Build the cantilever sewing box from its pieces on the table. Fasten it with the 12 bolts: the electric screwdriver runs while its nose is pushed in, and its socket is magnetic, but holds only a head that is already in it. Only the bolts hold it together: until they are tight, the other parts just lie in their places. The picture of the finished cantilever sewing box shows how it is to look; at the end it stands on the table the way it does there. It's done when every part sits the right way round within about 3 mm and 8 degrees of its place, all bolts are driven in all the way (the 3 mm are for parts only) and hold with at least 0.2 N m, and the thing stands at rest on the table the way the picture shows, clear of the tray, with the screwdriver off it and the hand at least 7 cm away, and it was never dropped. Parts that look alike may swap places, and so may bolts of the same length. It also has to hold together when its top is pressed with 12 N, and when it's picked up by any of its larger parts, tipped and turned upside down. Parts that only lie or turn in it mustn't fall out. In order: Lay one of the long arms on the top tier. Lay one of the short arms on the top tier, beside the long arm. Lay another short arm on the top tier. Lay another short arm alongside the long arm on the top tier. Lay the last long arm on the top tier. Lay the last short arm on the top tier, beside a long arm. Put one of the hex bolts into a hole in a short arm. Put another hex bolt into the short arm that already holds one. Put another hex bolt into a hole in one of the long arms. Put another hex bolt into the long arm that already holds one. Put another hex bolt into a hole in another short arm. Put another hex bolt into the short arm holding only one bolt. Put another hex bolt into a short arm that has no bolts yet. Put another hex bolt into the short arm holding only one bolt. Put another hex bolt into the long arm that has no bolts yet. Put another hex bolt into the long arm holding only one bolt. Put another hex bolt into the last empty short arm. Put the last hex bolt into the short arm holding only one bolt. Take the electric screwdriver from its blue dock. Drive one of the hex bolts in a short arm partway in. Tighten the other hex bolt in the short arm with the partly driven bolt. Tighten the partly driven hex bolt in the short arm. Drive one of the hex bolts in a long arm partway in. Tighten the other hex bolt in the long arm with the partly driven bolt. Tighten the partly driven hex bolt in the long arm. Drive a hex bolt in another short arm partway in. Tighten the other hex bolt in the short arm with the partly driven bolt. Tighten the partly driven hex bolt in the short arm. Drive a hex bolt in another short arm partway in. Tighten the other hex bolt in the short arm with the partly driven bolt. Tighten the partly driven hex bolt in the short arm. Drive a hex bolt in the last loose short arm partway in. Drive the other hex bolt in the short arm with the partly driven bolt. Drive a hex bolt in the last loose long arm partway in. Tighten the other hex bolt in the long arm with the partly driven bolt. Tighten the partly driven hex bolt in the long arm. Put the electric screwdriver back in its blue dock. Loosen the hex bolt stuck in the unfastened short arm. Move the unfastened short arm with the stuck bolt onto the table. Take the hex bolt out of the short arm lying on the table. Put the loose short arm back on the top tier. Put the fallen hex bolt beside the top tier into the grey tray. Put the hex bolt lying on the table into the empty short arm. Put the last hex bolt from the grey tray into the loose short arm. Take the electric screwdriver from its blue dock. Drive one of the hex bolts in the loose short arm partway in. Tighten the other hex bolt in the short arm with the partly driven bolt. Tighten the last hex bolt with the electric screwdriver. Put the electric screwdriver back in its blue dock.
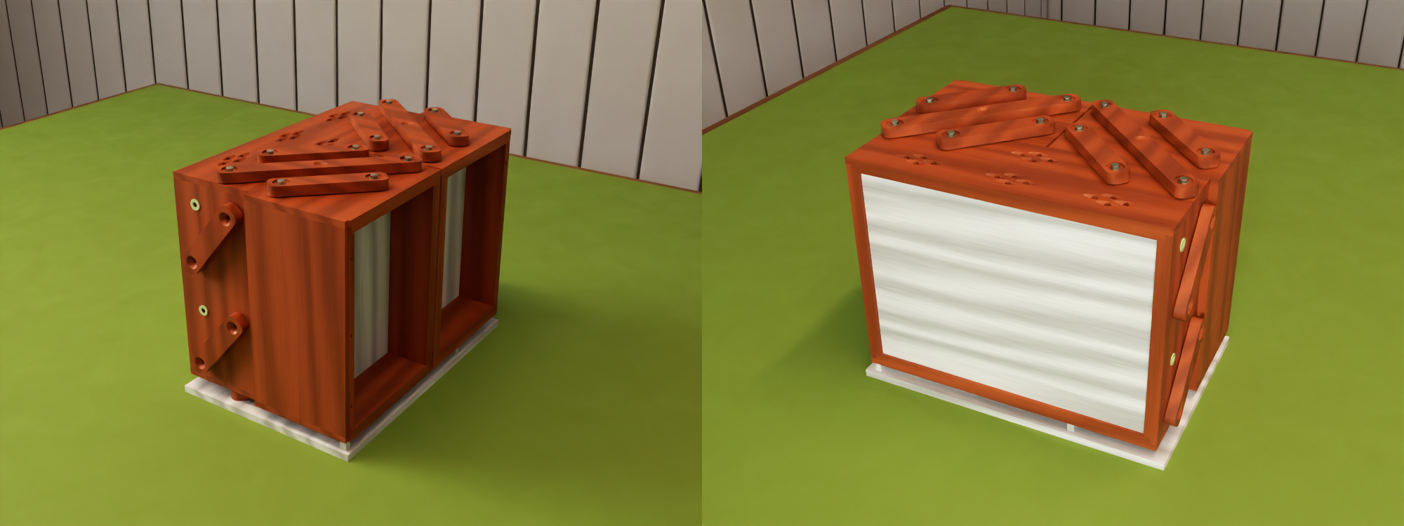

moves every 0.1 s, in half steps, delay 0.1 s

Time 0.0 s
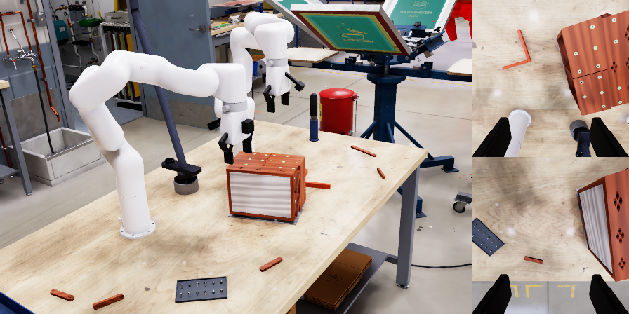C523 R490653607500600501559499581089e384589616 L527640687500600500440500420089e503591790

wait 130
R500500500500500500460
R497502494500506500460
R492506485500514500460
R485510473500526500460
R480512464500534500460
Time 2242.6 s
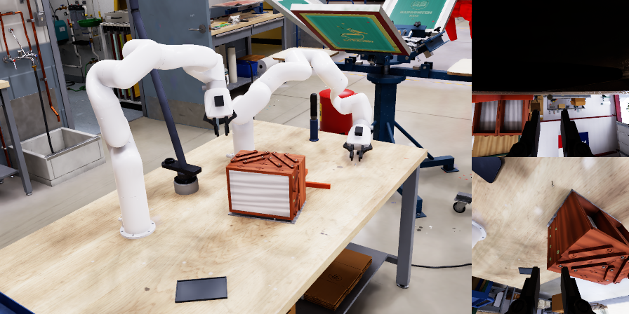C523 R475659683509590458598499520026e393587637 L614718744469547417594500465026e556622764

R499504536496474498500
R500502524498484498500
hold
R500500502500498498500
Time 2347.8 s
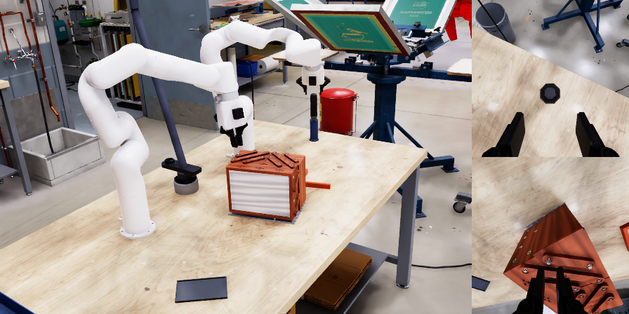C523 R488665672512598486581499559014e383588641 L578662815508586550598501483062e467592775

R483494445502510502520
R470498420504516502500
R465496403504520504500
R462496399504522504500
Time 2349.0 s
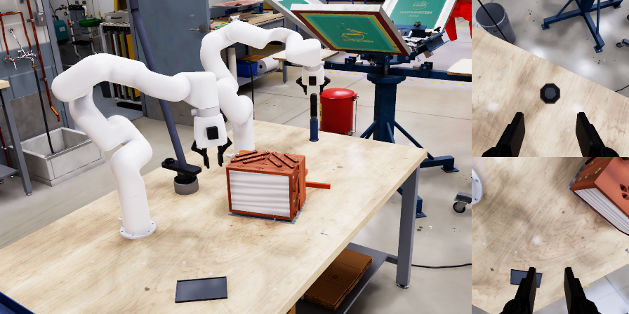C523 R469661617503600492597499523034e362595645 L578662815508586550598501483062e467591775

R462496399504522502500
R462496401504522502500
R462494397504522502500
R464494399502522500500e528488503
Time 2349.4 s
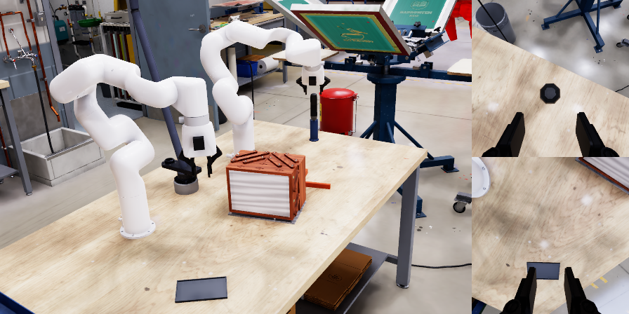C523 R461660596501600495600499507034e363595646 L578662815508586550598501483062e467592775

R464494395502522500500
R464496399504522502500
R462494401504522500500
R463494403504520500500
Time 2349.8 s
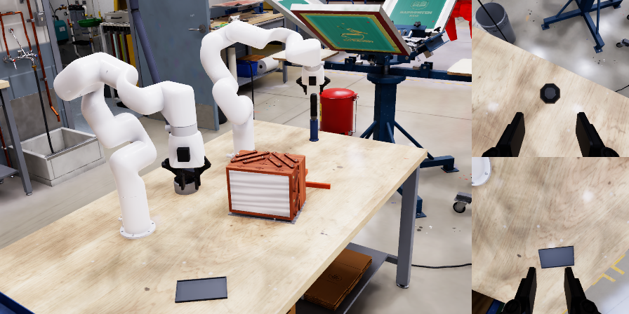C523 R454659575500600498600499492034e370592645 L578662815508586550598501482062e467592775

R465494411502518500500
R473498428502516500500
R483498453502510500500
R494500478
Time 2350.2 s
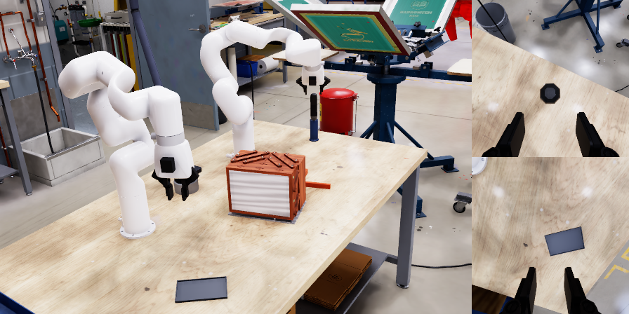C523 R447658559501600501598499480034e377589640 L578662815508586550598501483062e467592775

hold
hold
R500498502498500500500
hold
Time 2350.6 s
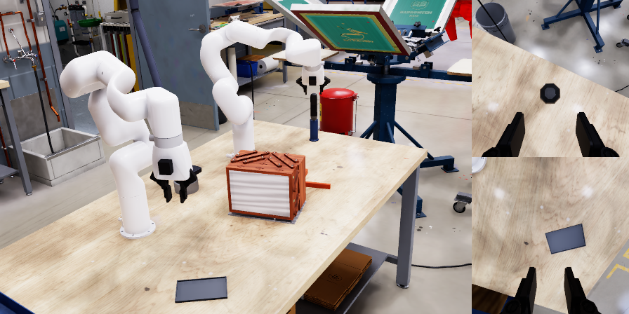C523 R447658557501600501598500479034e379589639 L578662815508586550598501483062e467592775

hold
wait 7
L500502502500500500490
L501516508
L502534518
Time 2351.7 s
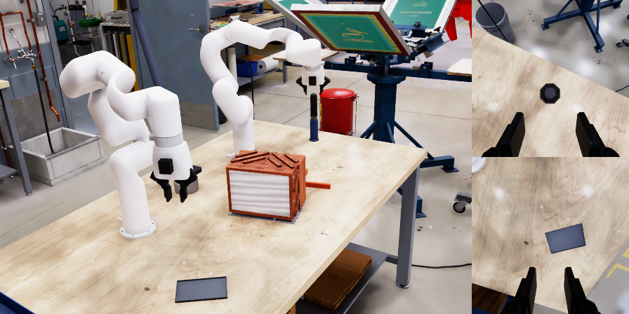C523 R447658557501600500598499479034e378589639 L578662815508586550598501482062e467591775

L503556530
L505564536
L505562536
L505552532
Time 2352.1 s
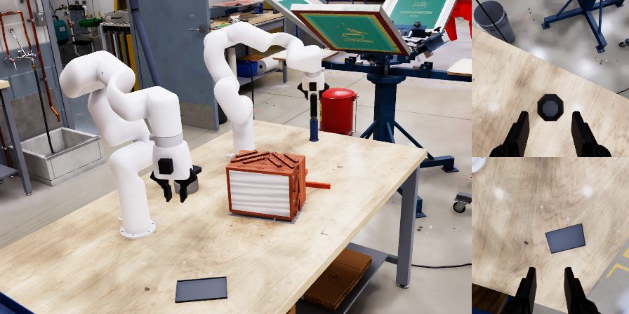C523 R447658557501600500598499479034e378589639 L579672821507587550598501483052e473590774

L504538522
L501528514
hold
hold
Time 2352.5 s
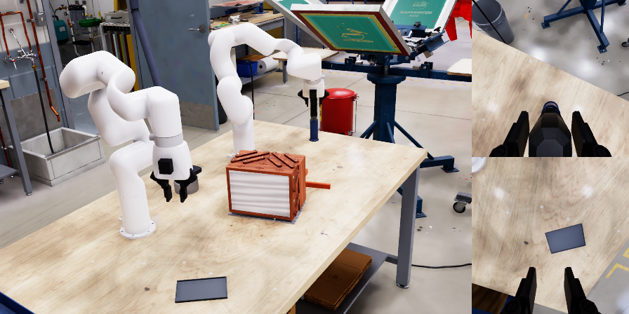C523 R447658557501600500598499479034e378589639 L580680825508586550598501483052e479588774

hold
L500500502500500500460
L500500502500500500460
L500500500500500500460
L500500500500500500460
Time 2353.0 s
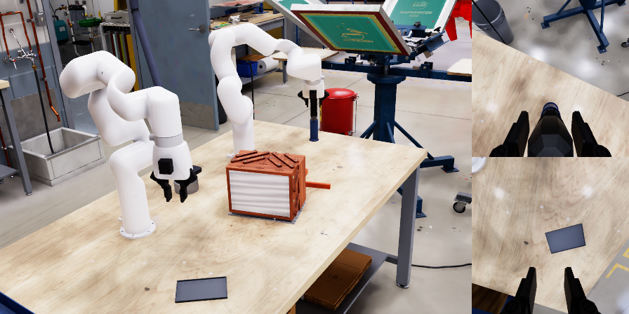C523 R447658557501600500598499479034e378589639 L580681826508586550598501483051e479588774

L500500500500500500460
L500500500500500500467
hold
hold
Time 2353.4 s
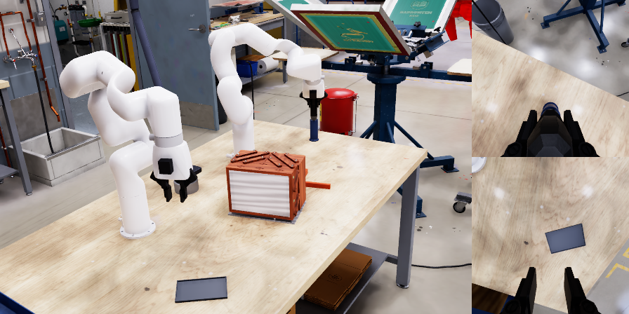C523 R447658557501600500598499479034e378589639 L580681826508586550598501483032e479588774

hold
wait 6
L500496500
L500486500
L500472500
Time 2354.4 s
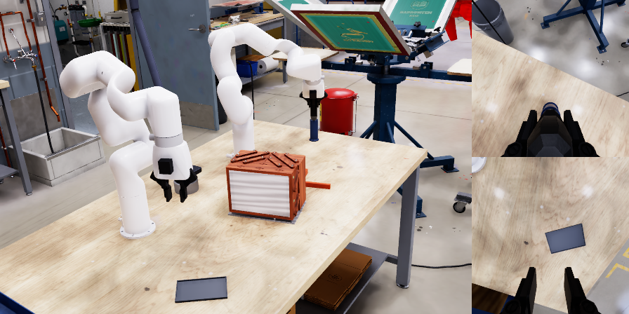C523 R447658557501600500598499479034e378589639 L580681826508586550598501483032e479588774

L502458500
L504440498
L502422500
L502406500
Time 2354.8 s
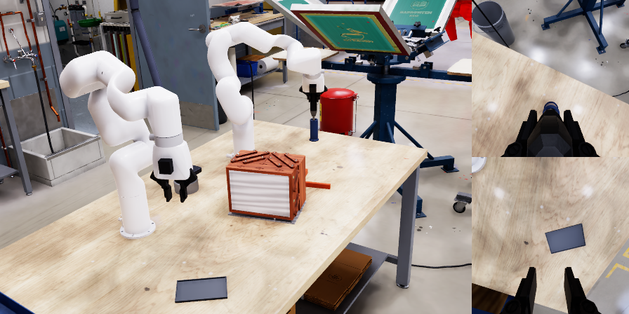C523 R447658557501600500598499479034e378589639 L580672826508586550598501482032e475589774

L502404500
L504410498
L502428500
L500452500
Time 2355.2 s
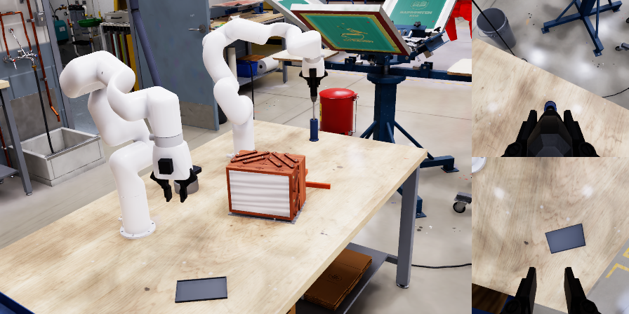C523 R447658557501600500598499479034e378589639 L580654826508587549598501482032e470591775

L500478500
L500492500
hold
hold
hold
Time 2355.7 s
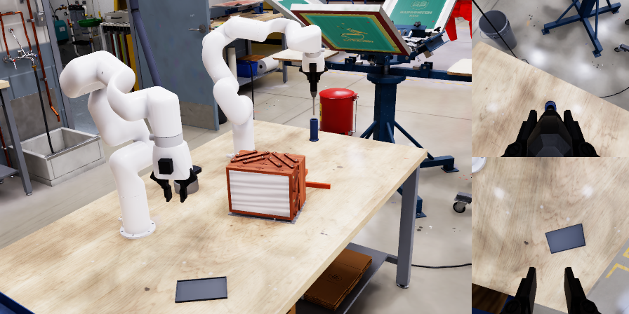C523 R447658557501600500598499479034e378589639 L580650826508587549598501482032e469591775

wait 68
L499494488500504500500
L495486466500510500500
L492476436500516500500
L490470415500522500500
L488466399500526500500
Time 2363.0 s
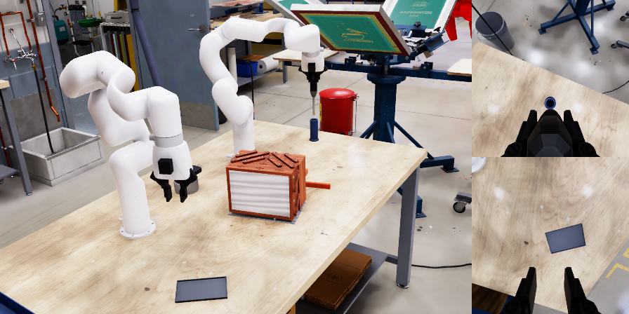C523 R447658557501600500598499479034e378589639 L579648819511587549597501476032e465593776

L486466397500528500500
L484466395500528500500
L482466395500528500500
L482466395500528500500
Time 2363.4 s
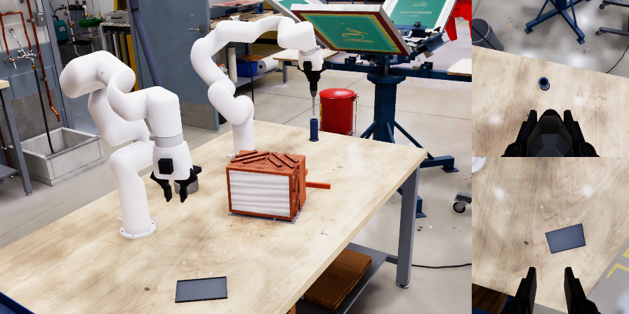C523 R447658557501600500598499479034e378589639 L576641798521586546591501458032e456598779

L482468393500530502500
L482470395500528502500
L480470395500528502500
L478470394500530500500
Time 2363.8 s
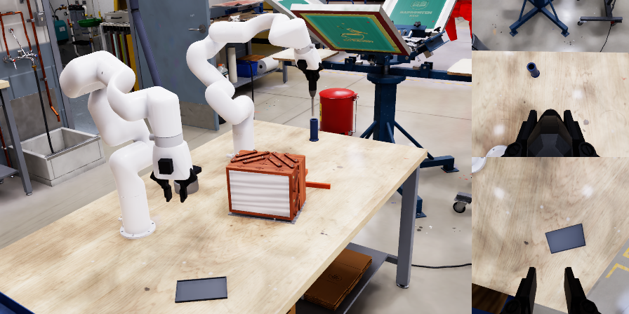C523 R447658557501600500598499479034e378589639 L572635777530586542580501440032e453601783

L477468390498530500500
L476472394498530500500
L476474394500530502500
L474474392500530500500e514492503
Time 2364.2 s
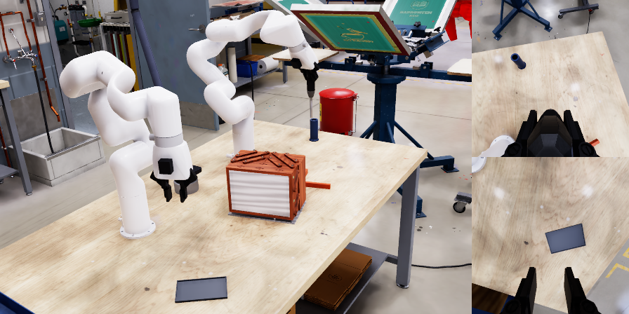C523 R447658557501600500598499479034e378589639 L567629755537586534566501425032e454601787

L472476392500530500500
L470476394500530500500
L470478392500532500500
L468480393500532500500
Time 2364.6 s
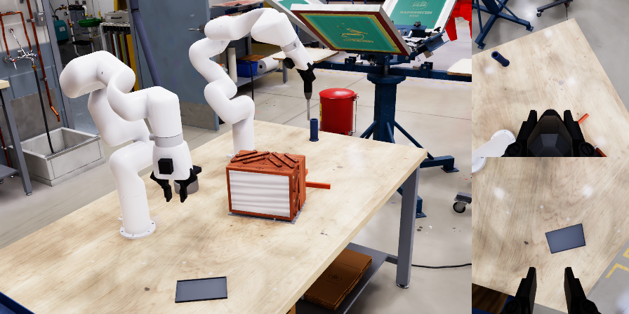C523 R447658557501600500598499479034e378589639 L561625734544586526549502413032e458599787

L466482395500530500500
L462484397500530500500
L460486397500532500500
L456488398500532500500e521486484
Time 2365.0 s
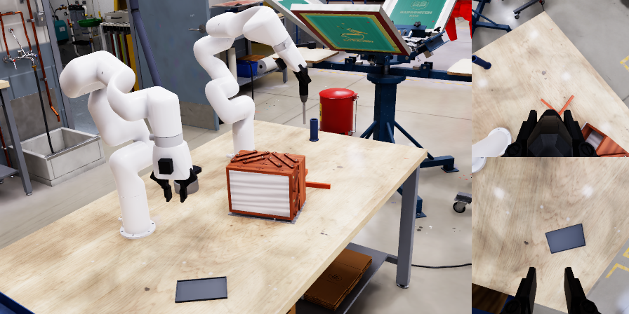C523 R447658557501600500598499479034e378589639 L554621712548586516529502404032e464596786

L454492400498530500500
L450496400498532500500
L448498402500532500500
L445500405500532500500
